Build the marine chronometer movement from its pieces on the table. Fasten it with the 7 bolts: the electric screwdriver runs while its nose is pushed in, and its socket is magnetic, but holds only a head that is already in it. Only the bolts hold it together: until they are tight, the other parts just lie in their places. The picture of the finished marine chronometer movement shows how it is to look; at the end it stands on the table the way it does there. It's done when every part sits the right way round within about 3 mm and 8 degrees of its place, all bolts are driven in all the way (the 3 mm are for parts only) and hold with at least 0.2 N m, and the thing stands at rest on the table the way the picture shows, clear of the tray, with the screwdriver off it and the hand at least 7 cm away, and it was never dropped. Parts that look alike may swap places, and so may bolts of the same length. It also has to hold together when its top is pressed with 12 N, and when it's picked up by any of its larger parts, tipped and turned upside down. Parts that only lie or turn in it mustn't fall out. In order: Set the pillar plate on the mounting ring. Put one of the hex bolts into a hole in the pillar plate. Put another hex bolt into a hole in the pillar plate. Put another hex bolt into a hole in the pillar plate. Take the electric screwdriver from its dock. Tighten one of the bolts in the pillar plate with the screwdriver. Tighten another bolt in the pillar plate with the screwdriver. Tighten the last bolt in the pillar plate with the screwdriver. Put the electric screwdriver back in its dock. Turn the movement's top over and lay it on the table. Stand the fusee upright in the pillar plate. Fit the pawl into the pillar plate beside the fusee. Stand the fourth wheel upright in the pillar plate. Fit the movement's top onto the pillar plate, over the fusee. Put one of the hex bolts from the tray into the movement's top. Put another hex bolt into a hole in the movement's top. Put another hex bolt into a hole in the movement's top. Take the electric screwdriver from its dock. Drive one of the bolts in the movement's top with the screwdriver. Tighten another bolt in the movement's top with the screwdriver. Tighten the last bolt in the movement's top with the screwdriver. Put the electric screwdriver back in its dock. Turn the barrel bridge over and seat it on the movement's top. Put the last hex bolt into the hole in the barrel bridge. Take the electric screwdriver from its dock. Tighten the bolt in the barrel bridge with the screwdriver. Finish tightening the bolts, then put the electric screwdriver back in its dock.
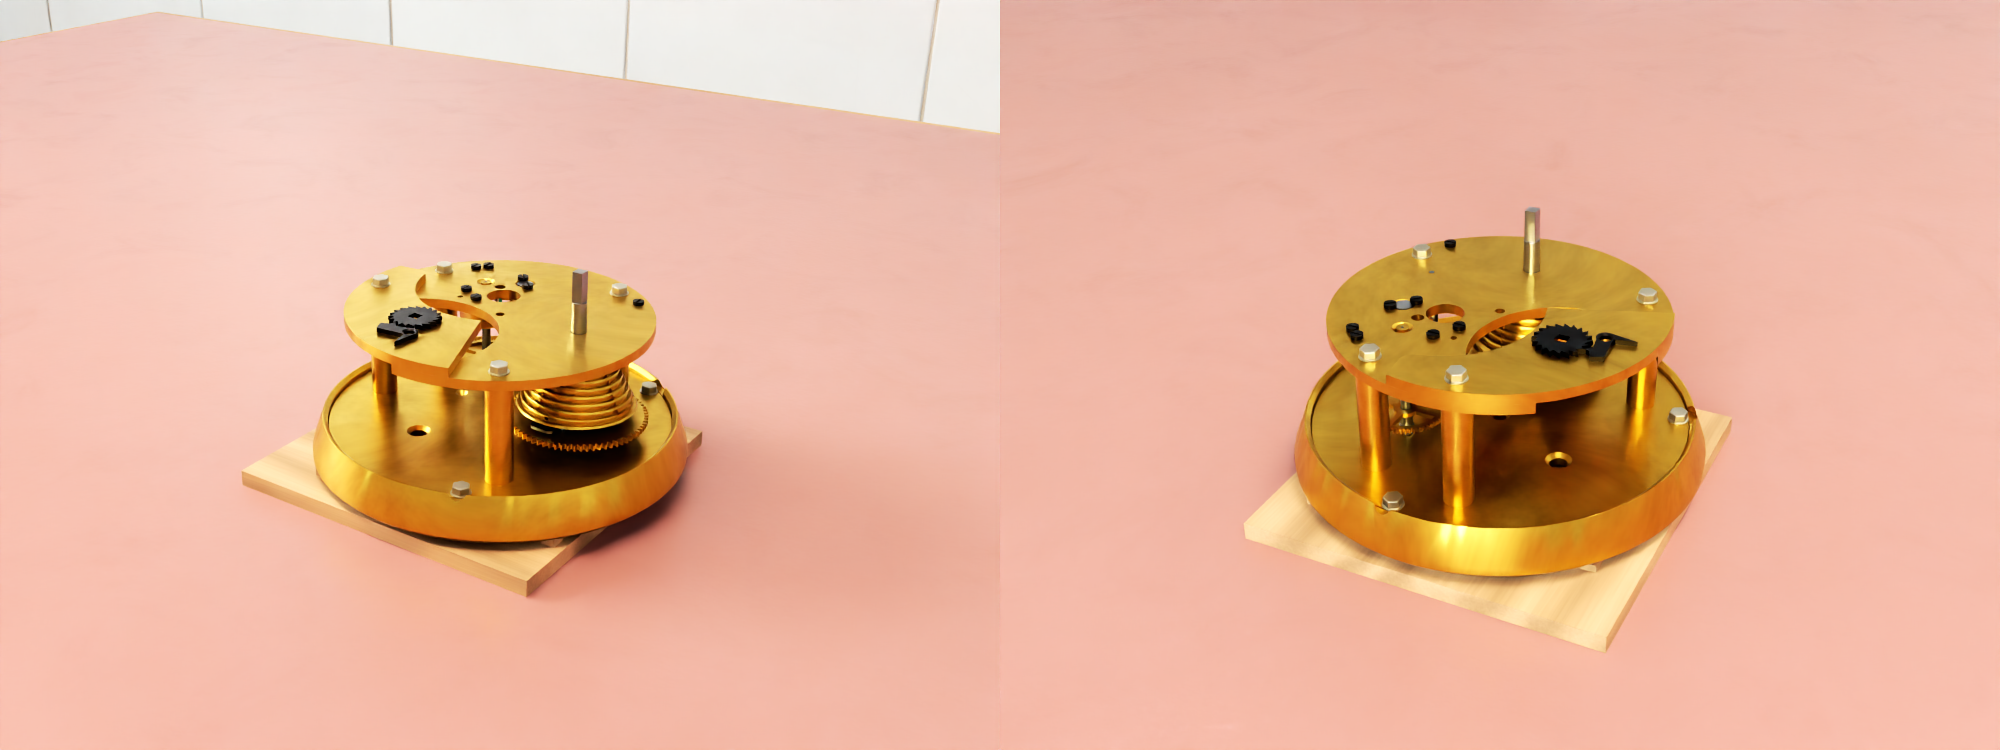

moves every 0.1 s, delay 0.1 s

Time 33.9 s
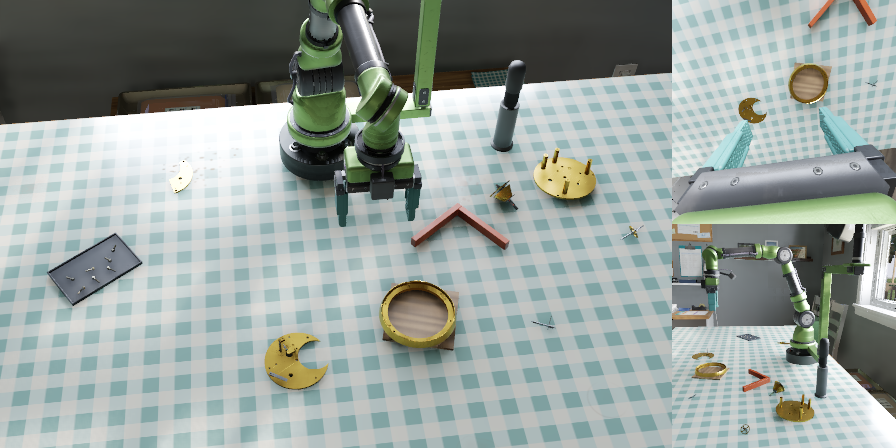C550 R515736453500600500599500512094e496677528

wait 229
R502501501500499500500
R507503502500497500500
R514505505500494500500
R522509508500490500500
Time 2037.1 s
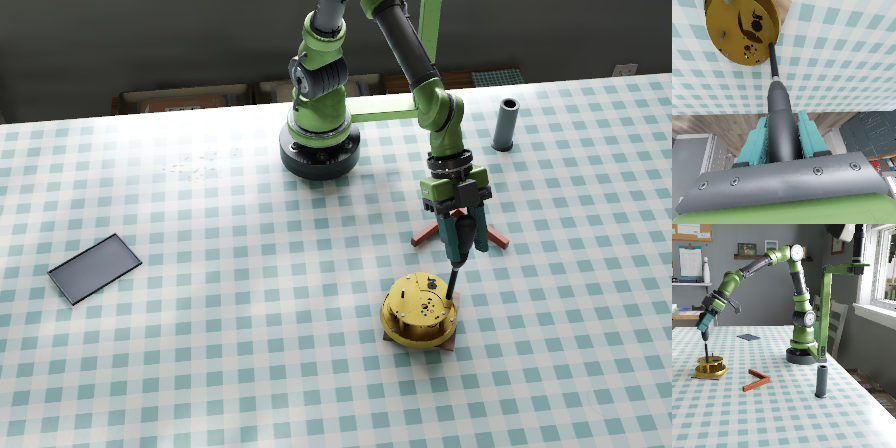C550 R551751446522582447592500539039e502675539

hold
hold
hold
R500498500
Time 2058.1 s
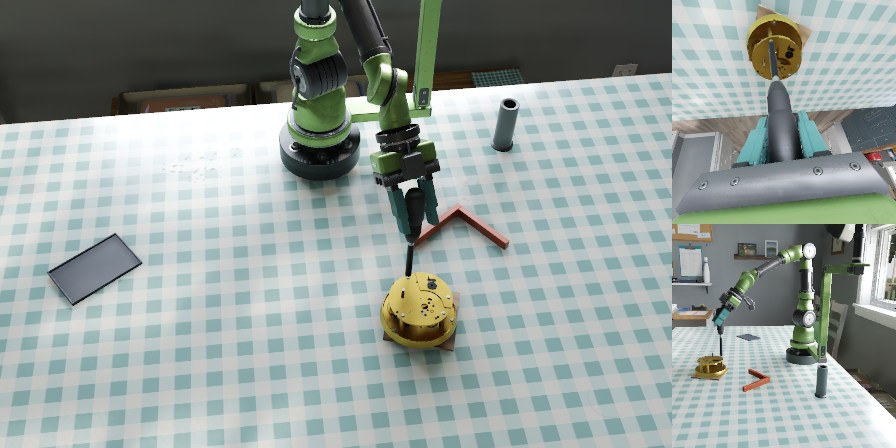C550 R532750458524579444593498537039e490672554

R500504500
R500503500
R500503500
R500504500
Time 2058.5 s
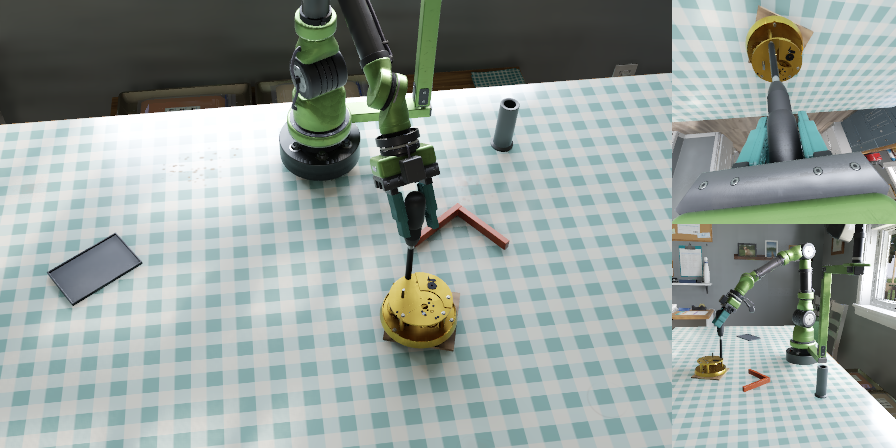C550 R533751458524579444593498537039e490672554

R500504501
R500505501
hold
hold
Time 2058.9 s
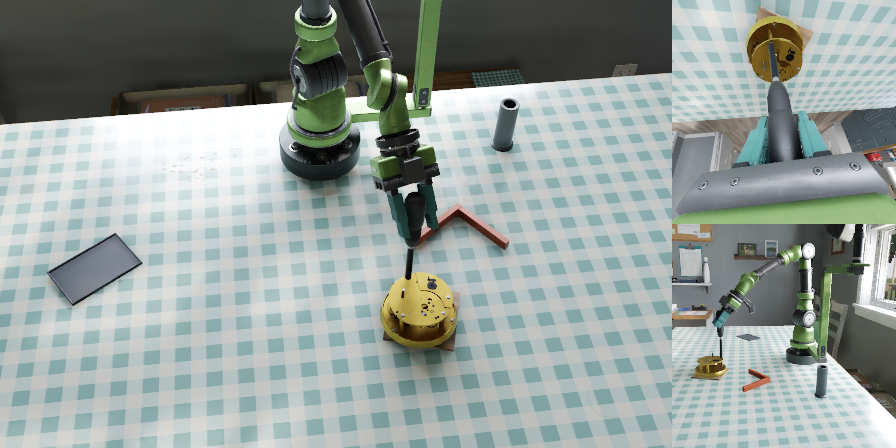C550 R533751458524579444593498537039e490672554

R501504501500500499500
hold
hold
hold
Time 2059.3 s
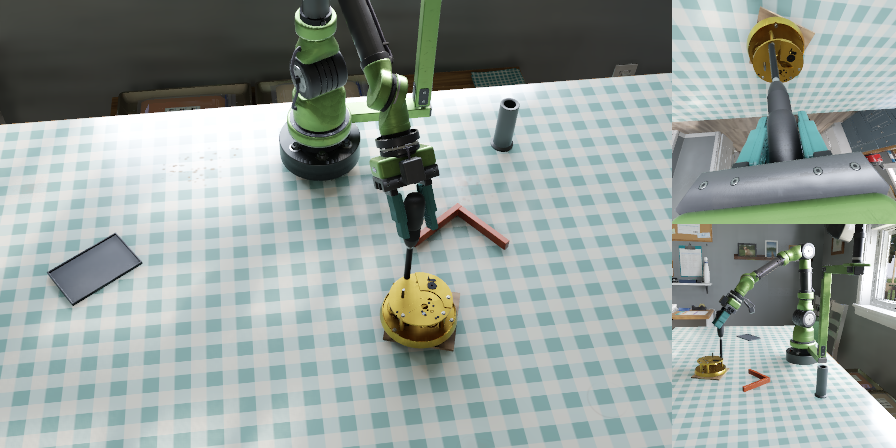C550 R532751458524579444593499537039e490672554

hold
hold
hold
hold
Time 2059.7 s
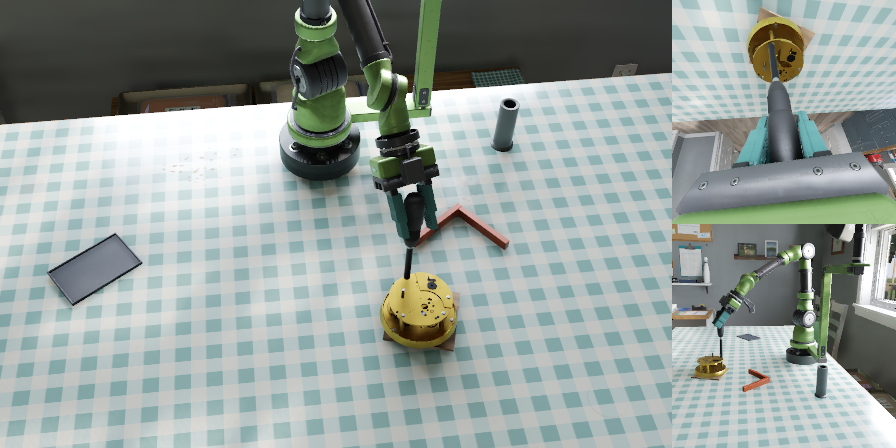C550 R532751458524579444593499537039e490672554

hold
hold
R500505500
R500503500
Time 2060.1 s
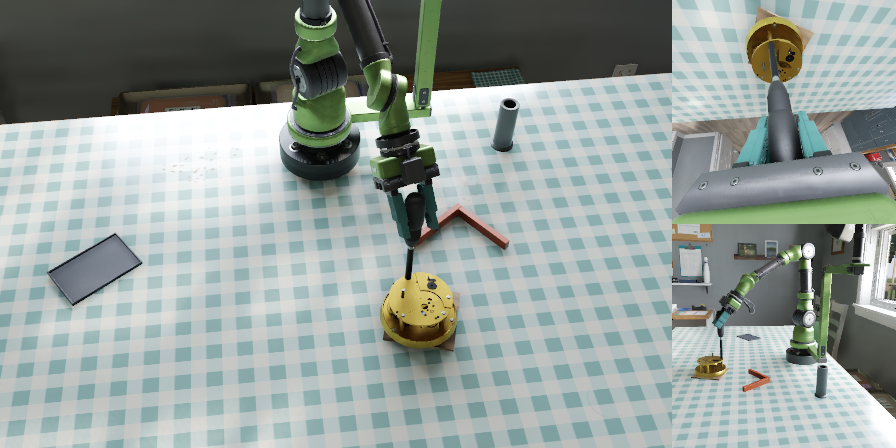C550 R533752458524579444593498537039e490672554

hold
R500502500
hold
R500501500
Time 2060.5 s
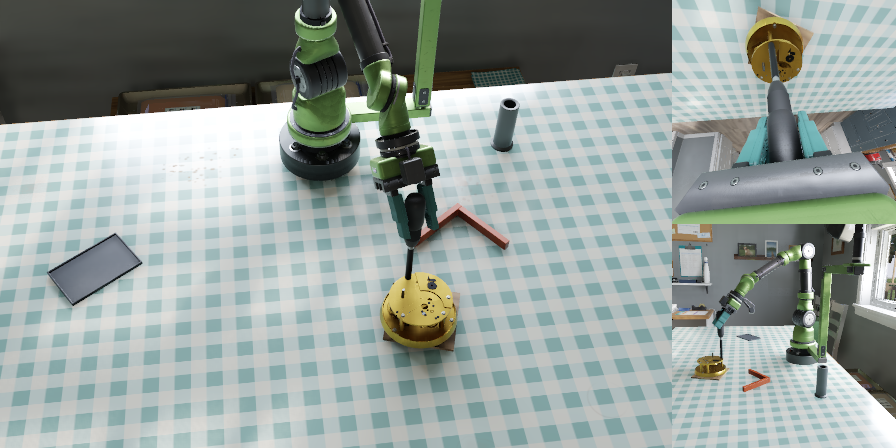C550 R533752458524579444593498537039e490672554

R500499500
R500498500
R500497500
R500496500
R500495500
R501495500
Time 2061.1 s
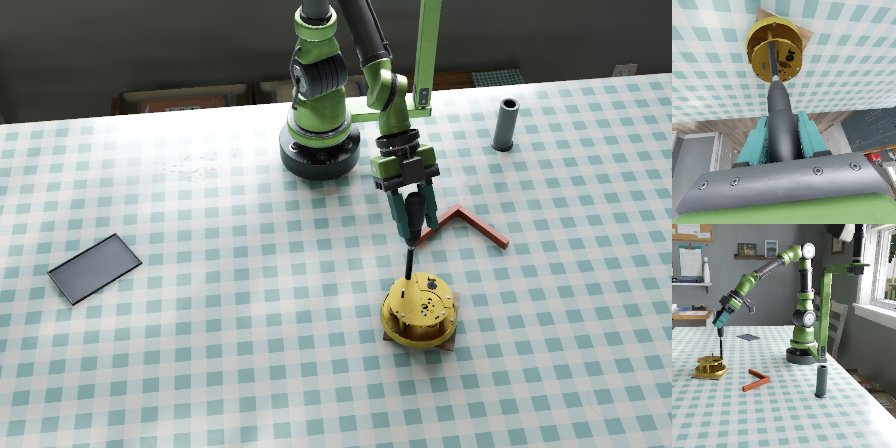C550 R533751458524579444593498537039e490672554

hold
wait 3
R500500501
hold
R500501501
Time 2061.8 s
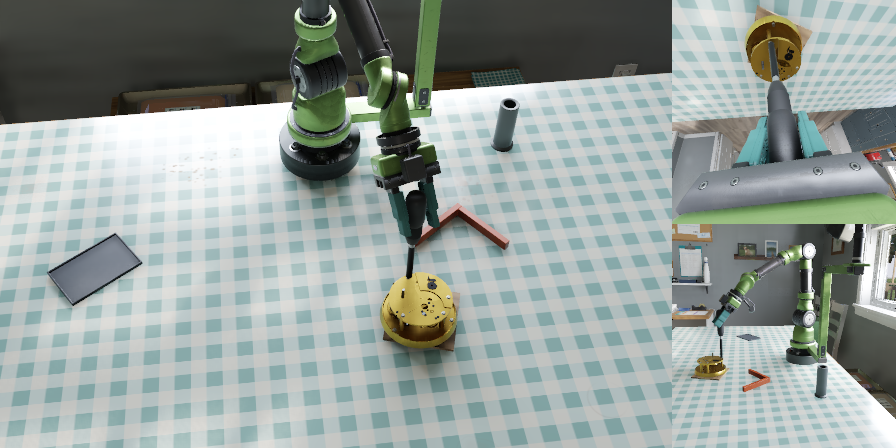C550 R533750458524579444593498537039e490672554

hold
R500502500
R500502499
R500503500
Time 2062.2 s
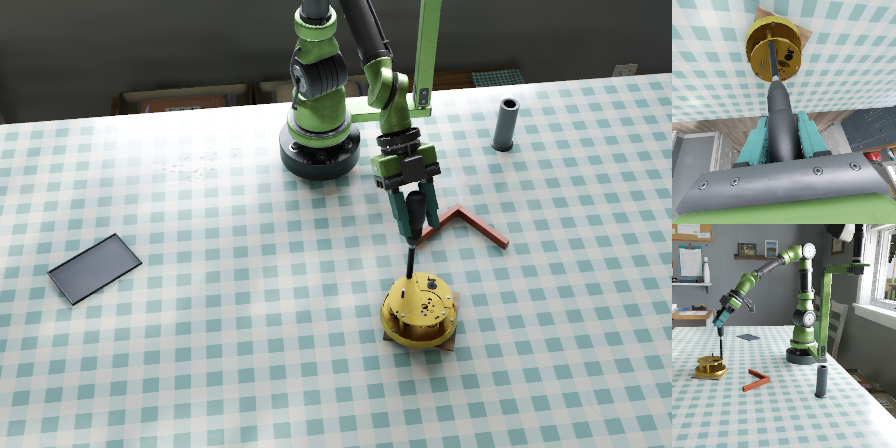C550 R533751458525579444593498537039e490672554

R500504500
R500505500
R499505500
hold
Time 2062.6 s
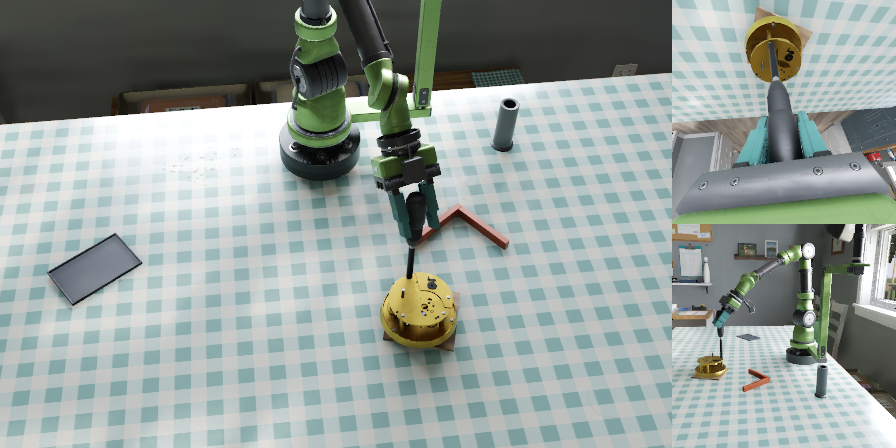C550 R533751458524579444593498537039e490672554

hold
R502504501
hold
hold
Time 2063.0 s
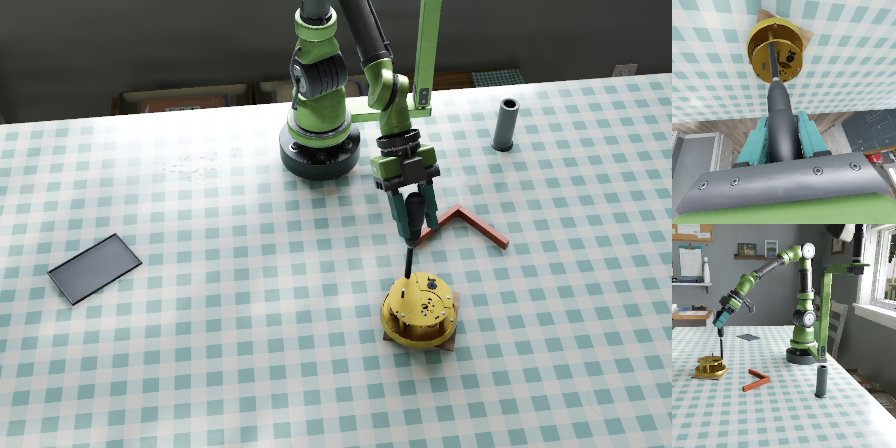C550 R533751458524579444593498537039e490672554

hold
hold
hold
hold
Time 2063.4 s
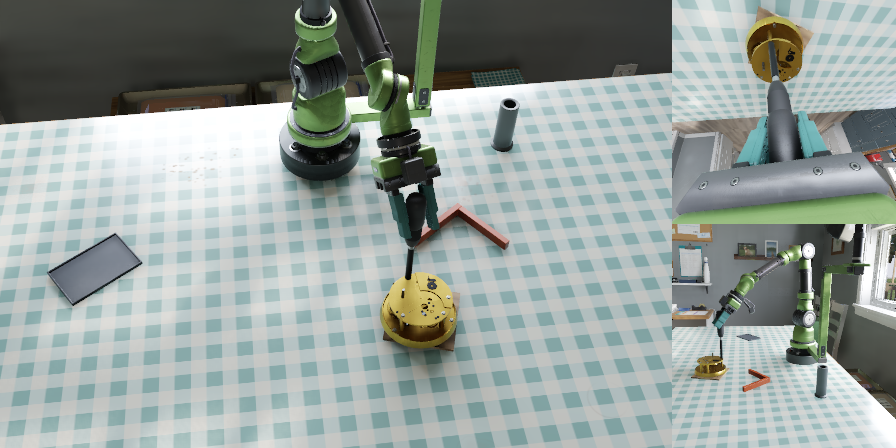C550 R533752458524579444593498537039e490672554

hold
hold
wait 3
R500503500
R500504500
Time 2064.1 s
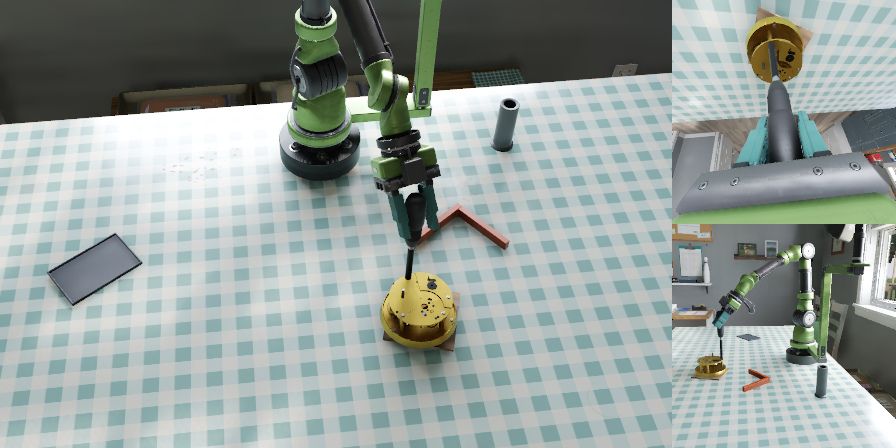C550 R533752458524579444593498537039e490672554

hold
R500504501
R499504501
hold
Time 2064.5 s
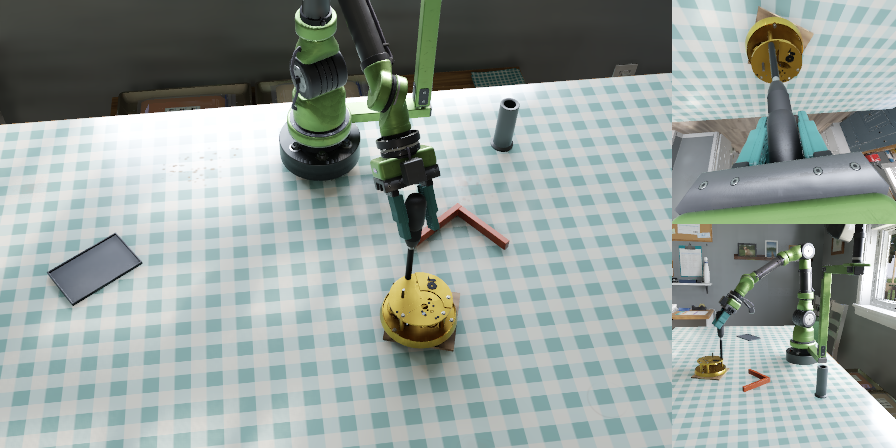C550 R533752458525579444592498538039e490672554

R500504500
hold
hold
hold
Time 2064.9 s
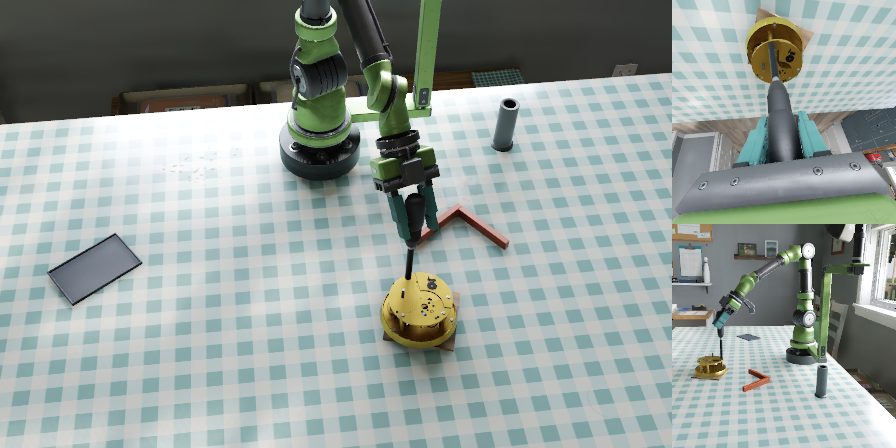C550 R533752458524579444593498537039e490672554

hold
hold
hold
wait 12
R500502500
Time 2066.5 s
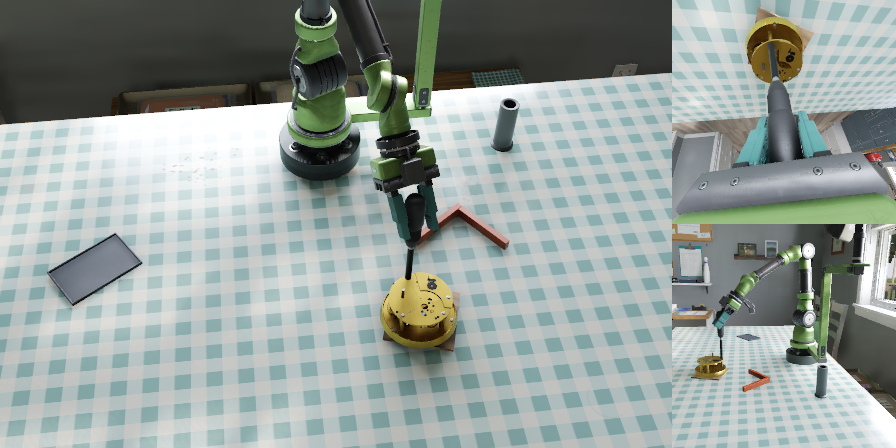C550 R533752458524579444593498537039e490672554

R500500500
R501499500
R501500499
hold
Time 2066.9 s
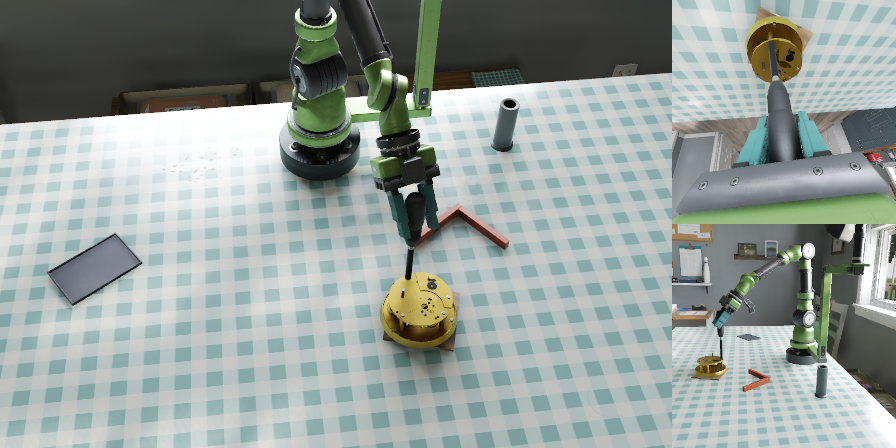C550 R533751458524579444593498537039e490672554

hold
R500501500
R500502500
R500504500
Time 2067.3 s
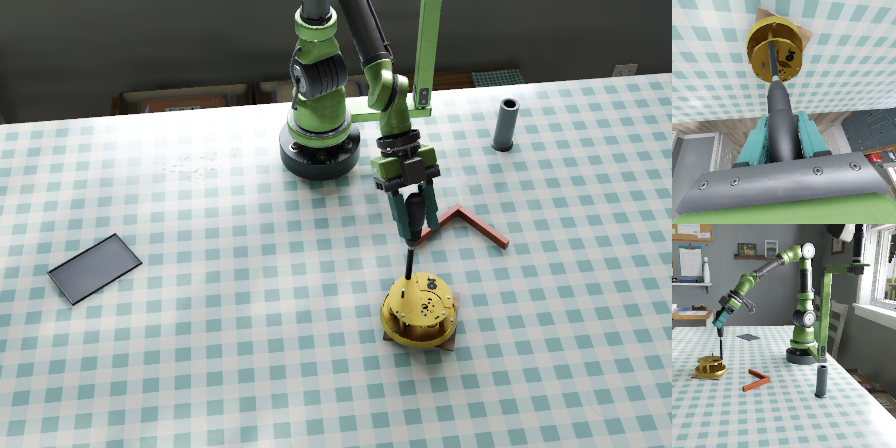C550 R533751457524579444593498537039e490672553

R501505499
hold
R500504500
hold
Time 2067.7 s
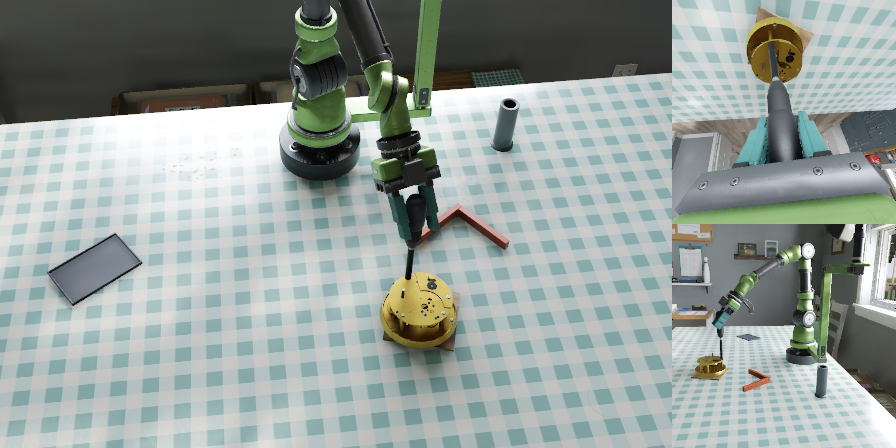C550 R533752457524580444593498538039e491672553

hold
hold
hold
hold
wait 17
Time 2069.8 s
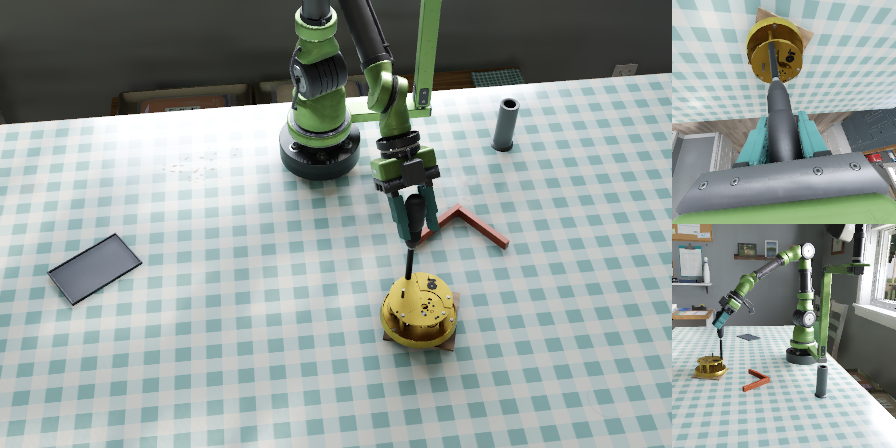C550 R533752457524579444593498537039e491672553

hold
hold
hold
hold
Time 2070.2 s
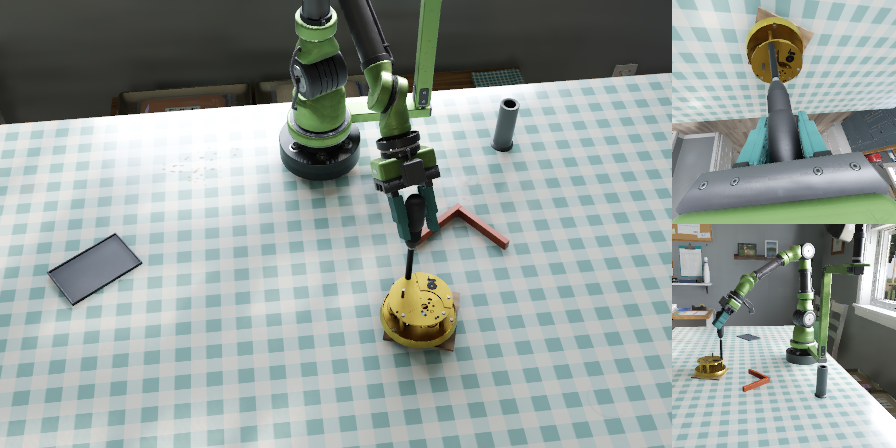C550 R533752457524579444593498537039e491672553

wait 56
R500503499
R500500499
R500497500
R502493501500499500500
